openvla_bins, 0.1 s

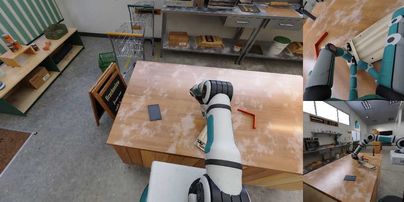R 471 119 982, 63 75 19, -49 19 85, 23, tips 0 -20 133, 113 -37 129, 12 16 133, -12 16 133, -113 -37 129. Base. Camera 900, 0 -62 -78

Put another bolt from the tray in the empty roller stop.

128 127 126 128 128 128 38 128 128 128 128 128 128 128 128 128 128 128 128 128 128 128 128 128 128
